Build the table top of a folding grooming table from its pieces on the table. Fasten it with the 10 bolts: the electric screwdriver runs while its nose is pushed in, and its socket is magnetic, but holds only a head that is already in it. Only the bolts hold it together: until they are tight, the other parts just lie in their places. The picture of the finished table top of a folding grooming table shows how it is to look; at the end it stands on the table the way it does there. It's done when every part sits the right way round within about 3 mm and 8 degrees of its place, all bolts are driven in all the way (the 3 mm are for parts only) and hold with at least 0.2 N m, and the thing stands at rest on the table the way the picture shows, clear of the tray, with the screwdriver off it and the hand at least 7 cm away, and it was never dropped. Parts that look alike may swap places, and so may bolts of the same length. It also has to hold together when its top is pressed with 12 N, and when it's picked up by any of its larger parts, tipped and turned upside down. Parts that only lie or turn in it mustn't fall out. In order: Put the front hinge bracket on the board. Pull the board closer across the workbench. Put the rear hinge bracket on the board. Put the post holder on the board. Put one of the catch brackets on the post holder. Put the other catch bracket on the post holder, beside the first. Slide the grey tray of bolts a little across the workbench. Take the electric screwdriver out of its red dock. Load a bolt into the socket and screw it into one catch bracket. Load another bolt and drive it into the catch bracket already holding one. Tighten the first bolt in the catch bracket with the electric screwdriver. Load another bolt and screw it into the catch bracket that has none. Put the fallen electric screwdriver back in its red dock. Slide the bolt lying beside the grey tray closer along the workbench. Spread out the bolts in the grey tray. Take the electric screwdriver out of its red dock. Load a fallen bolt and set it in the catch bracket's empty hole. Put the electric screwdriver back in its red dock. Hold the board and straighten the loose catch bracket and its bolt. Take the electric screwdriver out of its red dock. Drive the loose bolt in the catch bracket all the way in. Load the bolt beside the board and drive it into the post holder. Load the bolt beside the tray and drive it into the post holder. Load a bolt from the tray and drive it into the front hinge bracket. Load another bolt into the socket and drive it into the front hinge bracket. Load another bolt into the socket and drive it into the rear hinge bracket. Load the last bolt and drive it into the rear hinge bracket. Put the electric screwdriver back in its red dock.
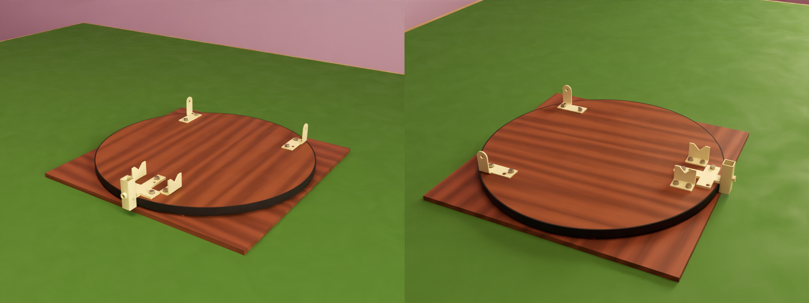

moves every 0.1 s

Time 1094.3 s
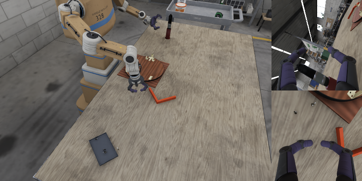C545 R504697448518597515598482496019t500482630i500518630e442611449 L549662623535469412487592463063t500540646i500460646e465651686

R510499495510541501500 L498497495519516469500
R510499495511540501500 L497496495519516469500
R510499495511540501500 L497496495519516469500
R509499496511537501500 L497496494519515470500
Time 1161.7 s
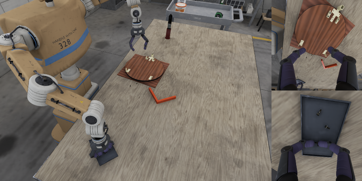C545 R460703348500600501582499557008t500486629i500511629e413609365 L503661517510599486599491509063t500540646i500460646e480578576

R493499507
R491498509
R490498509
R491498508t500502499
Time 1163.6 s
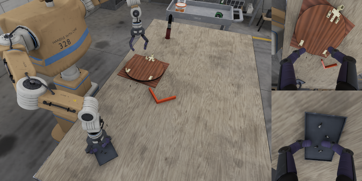C545 R455702353500600501582499557023t500479631i500519631e406608359 L503661517510599486599491509063t500540646i500460646e480578576

R499486501t500501500
R498487501
hold
hold
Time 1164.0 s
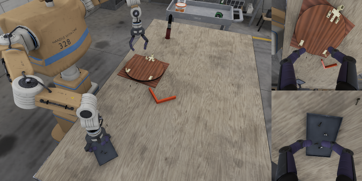C545 R455697353500600501582499557022t500480631i500519631e405605358 L503661517510599486599491509063t500540646i500460646e480578576

R499498501
hold
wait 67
R499490501 L500498506501496501500
R500479501 L500498513502490503500
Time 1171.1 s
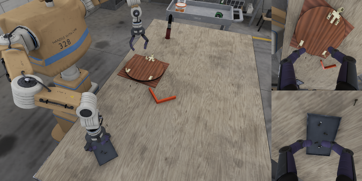C545 R455695353500600501582499557022t500480631i500519631e405605358 L504661519510599488599492513063t500540646i500460646e480578577

R500480501e503486501 L501497522503483505500e497494502
R499490501 L503496529505478506500
R498496501 L503496528505478506500
L502497523504482505500e498495500
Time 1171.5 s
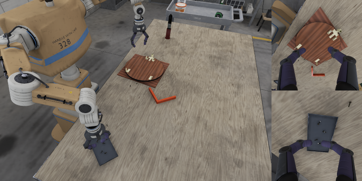C545 R455691354500600501582499557022t500480631i500519631e405601358 L505660530503600495591499542063t500540646i500460646e478576579

L501497514503490503500
L499498506502496501500
L498499501
R499499501
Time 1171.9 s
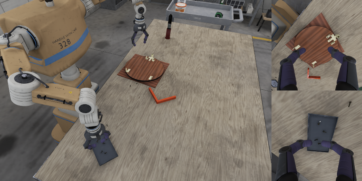C545 R455691354500600501582499557022t500480631i500519631e404601358 L505660533502600498588500548063t500540646i500460646e478575579

hold
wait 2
B500501500
B500505500
B500513500
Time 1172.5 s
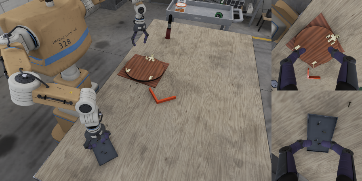C545 R455691354500600502582499557022t500480631i500519631e405601358 L505659533502600498588499548063t500540646i500460646e478575580

B500522500
B500529500
B500536499
B500544499
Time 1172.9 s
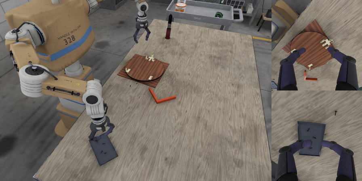C545 R460691366500600501582499557022t500480631i500519631e409601370 L510659545502600498588500548063t500540646i500460646e483575592

B500550500
B501555500
B501560499
B500565499
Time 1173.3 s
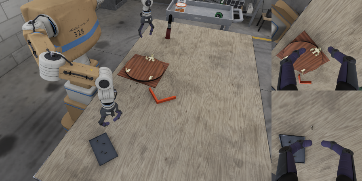C545 R468691388500600502582499557022t500480631i500519631e418601392 L519659566502600498588499548063t500540646i500460646e492575614

B500567500
B500571500
B500569499
B500570499
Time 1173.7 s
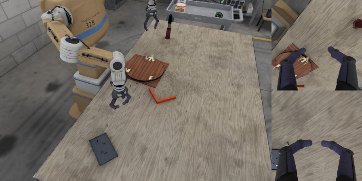C545 R479691416500600501583499556022t500480631i500519631e429601420 L530660595502600498588500547063t500540646i500460646e503575641

B500569500
B500568500
B501564499
B501561499
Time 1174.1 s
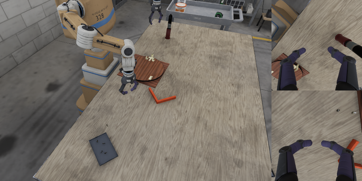C545 R490691443500600501583499556022t500480631i500519631e439601447 L541660622502600498588500547063t500540646i500460646e514575669

B500556500
B500551500
B500545500
B500538499
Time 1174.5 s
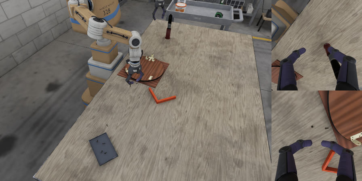C545 R498691464500600501583499556022t500480631i500519631e448601468 L549660643502600498588500547063t500540646i500460646e522575689

B500529499
B500521500
B500514500
hold
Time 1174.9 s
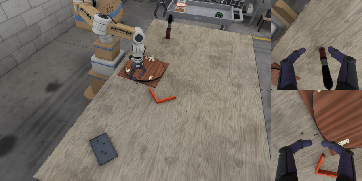C545 R502691473500600501583499556022t500480631i500519631e451601478 L553660652502600498588500547063t500540646i500460646e526575698

hold
hold
hold
hold
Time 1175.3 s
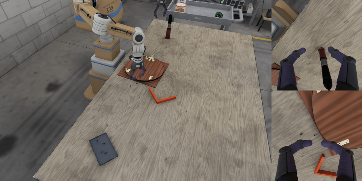C545 R502691473500600501583499556022t500480631i500519631e451601478 L553659652502600498588500547063t500540646i500460646e526575699

hold
hold
hold
hold
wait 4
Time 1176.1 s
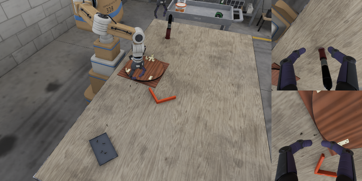C545 R502691473500600501583499556022t500480631i500519631e451601478 L553660652502600498588500547063t500540646i500460646e526575699

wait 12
L500499500
L504499499
L510499497
L516499495
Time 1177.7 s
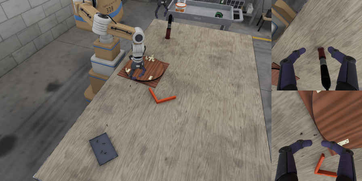C545 R502691473500600501583499556022t500480631i500519631e451601478 L555660651501600498588500547063t500540646i500460646e527575697

L519499494500499500500
L518499495
L514498496
L507498498
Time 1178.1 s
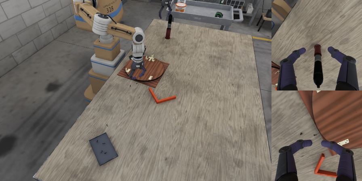C545 R502691473500600501583499556022t500480631i500519631e451601478 L563660649501600498588500548063t500540646i500460646e530575691

hold
hold
hold
hold
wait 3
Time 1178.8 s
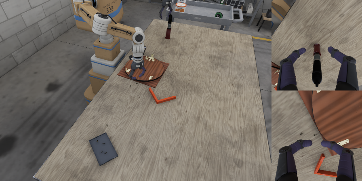C545 R502691473500600501583499556022t500480631i500519631e451601478 L564660649501600498588500548063t500540646i500460646e530575691

hold
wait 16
L501501497
L503504492
L506506485
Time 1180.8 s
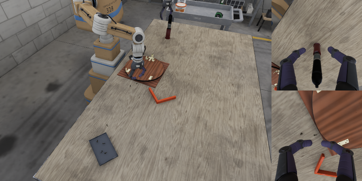C545 R502691473500600501583499556022t500480631i500519631e451601478 L565661646501600498588500548063t500540646i500460646e530576689

L508508479t500496500i500504500
L509509477499500499500t500495500i500505500
L510509478t500495500
L509507481t500495500i500505500
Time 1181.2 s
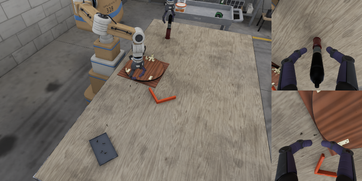C545 R502691473500600501583499556022t500480631i500519631e451601478 L570666636501600497588500548054t500535646i500464646e533578678

L507505484t500498500i500502500
L504503489t500491499i500513498
L503502493t500484496i500524494
L501500496t500483495i500525493
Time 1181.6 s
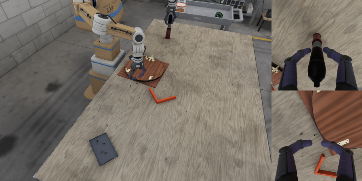C545 R502691473500600501583499556022t500480631i500519631e451601478 L573667632502600497588500548027t500523644i500480643e535580672

Lt500506501i500492502
Lt500511503i500485504
L499499501t500512503i500483504
Lt500505501i500493501
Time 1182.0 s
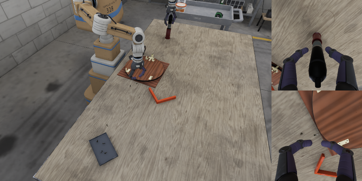C545 R502691473500600501583499556022t500480631i500519631e451601478 L573667631502600497588500548051t500534646i500466647e535580671

Lt500500499i500499500
Lt500498499i500502499
hold
hold
Li500501500
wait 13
Lt500497500i500503500
L499501502501500501500t500496500i500506499
L499504503501500502500t500488497i500519495
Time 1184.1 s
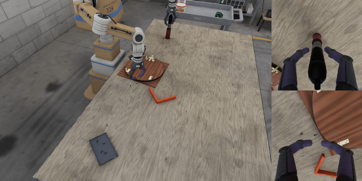C545 R502691473500600501583499556022t500480631i500519631e451601478 L573668631501600498588500548043t500531646i500470646e535581670

L500503502501500502500t500479494i500531489
Lt500501501i500497501
L499499501i500490503
Lt500507502i500488503
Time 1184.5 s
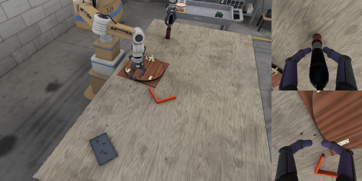C545 R502691473500600501583499556022t500480631i500519631e451601478 L573669632499600499588501548033t500526645i500477645e535582669

Lt500504501i500493502
Lt500501500i500499500
Lt500499500i500501500
hold
Li500501500
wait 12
L499500501
L499501502
L498502502
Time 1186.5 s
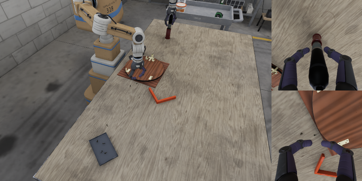C545 R502691473500600501583499556022t500480631i500519631e451601478 L573669632499600499588501548040t500529646i500472647e535582669

L498502501
hold
hold
Lt500496500i500504500
Lt500495500i500505500
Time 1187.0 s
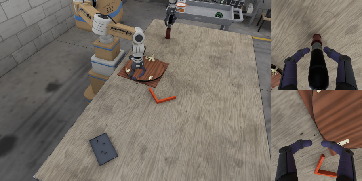C545 R502691473500600501583499556022t500480631i500519631e451601478 L573670632499600499588501548037t500527646i500473647e535582669

Lt500495500i500505500
Lt500495500i500505500
Lt500495500i500505500
Lt500499500i500505500
Lt500497499i500503499
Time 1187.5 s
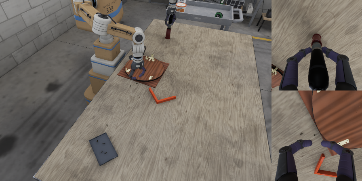C545 R502691473500600501583499556022t500480631i500519631e451601478 L573670632500600499588501548027t500522647i500478647e535582669

Lt500487496i500517494
Lt500478491i500529487
Lt500474488i500535482
hold
Lt500474488i500535482
hold
hold
hold
hold
hold
hold
hold
hold
hold
hold
hold
hold
hold
hold
hold
hold
hold
hold
hold
hold
hold
hold
hold
hold
hold
hold
hold
hold
hold
hold
hold
hold
hold
hold
hold
hold
hold
hold
hold
hold
hold
hold
hold
hold
hold
hold
hold
hold
hold
hold
hold
hold
hold
hold
hold
hold
hold
hold
hold
hold
hold
hold
hold
hold
hold
Lt500475489
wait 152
R500498504500496500500t500505500i500495500 L499498501
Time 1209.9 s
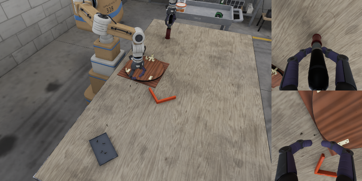C545 R502691473500600501582499557022t500480631i500519631e451601478 L573670632499600499588501548023t500521646i500480646e535582669

R501498509499490500500e506495504 L499494501
R502499516499481500500i500495500 L498488501500500499500
R504499523499471500500t500501500i500499500 L498479501500500497500
R505499529498464501500t500500499i500497499 L498470500499500497500
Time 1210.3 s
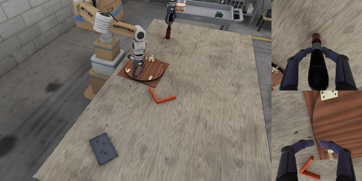C545 R503691481499600500558501582013t500485630i500514631e453599479 L573664632502600499588499548023t500521646i500480646e534580670

R507499534497459501500t500501498i500497498e519493514 L498462499499500497500e493478501
R507499535498458502500t500501499 L498459499500500497500
R507499534498456502500i500498499 L497455498e489473493
R507499533498457502500t500501500 L495459494500502499500
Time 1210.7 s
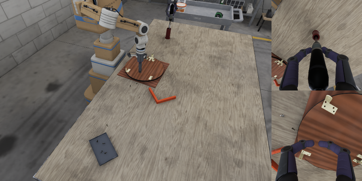C545 R507691496499600495496505600009t500486629i500512629e460596485 L573646631506600498588496547023t500521646i500480646e531569671

R507499534498456503500i500499500 L493464486500504500500e489479482
R508499534498457504500t500501500i500499500 L489476476500506500500
R508499535498456504500t500501500i500499500 L485486465500509500500e490489469
R507499534499457504500t500501501i500502502 L483496461500510500500
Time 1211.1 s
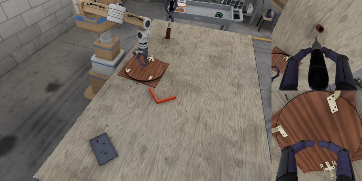C545 R510692512498600490434506575007t500487629i500511629e469593494 L568638618505600497593496537023t500521646i500480646e526561662

R507499533498457504500t500500501i500502502 L481500459500511500500
R507498532498459504500 L483502464500509500500
R506498530499461505500 L486502472499507500500
R504499525499468504500 L490501482499505500500
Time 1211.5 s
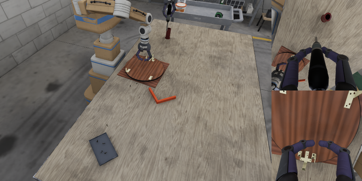C545 R513692525498599487403501524009t500487630i500512631e477591506 L562639604505600497597496525023t500520646i500480646e524562651

R502499519499477503500 L494499492
R501499512499485502500 L496498497500501500500
L498498500
R499498501
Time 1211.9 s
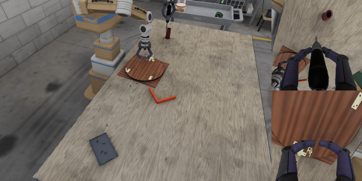C545 R513692529498599485400499506009t500487630i500512631e479591512 L561640602505600497597496524023t500520646i500480646e523562648

hold
hold
hold
B500497500
B500488500
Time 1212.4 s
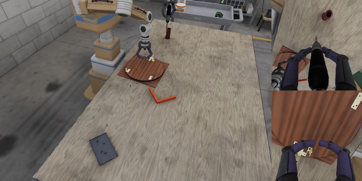C545 R513692529498599485400499506009t500487630i500512631e479590511 L561640602505600497597496524023t500520646i500480646e523562648

B500476500
B500464501
B500453501
B500446500
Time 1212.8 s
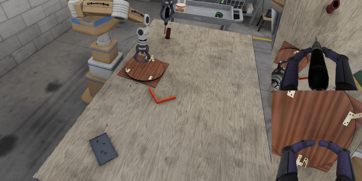C545 R509692518498599485400499506009t500487630i500512631e473591497 L557640591505600497597496524023t500520646i500480646e517562634

B500441500
Li500535481 B499438501
B499438501
B500442500
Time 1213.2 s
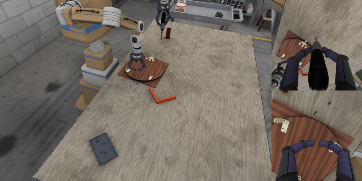C545 R499692494499599485400499506009t500487630i500512631e464590473 L547640567505600497597496524023t500520646i500480646e508562610

R499499501 B500446500
B500456500
B500468500
B500479500
